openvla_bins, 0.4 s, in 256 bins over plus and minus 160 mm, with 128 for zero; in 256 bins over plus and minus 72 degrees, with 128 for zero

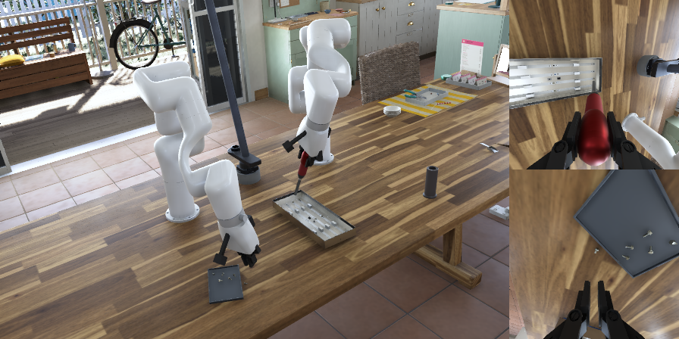R -17 254 1354, 29 81 52, -78 -12 62, 10. L 173 -43 1553, -13 67 73, -49 -69 54, 35. Camera 920, -8 -88 -46

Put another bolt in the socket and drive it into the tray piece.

124 141 117 137 158 154 29 128 128 128 128 128 128 0
